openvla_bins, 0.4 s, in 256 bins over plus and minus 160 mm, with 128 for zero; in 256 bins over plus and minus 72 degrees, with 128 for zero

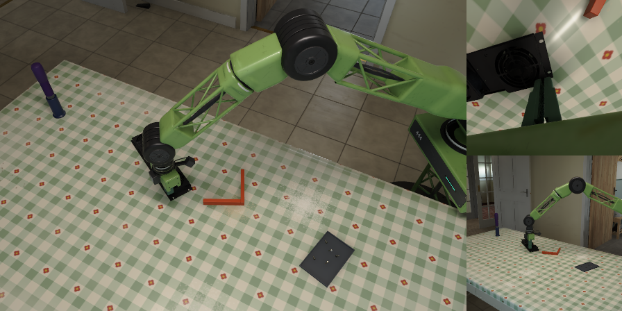R -205 118 1264, -1 63 78, 55 65 -52, 4. Base. Camera 1084, 0 -63 -78

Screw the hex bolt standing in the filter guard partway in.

128 128 128 128 169 177 0 128 128 128
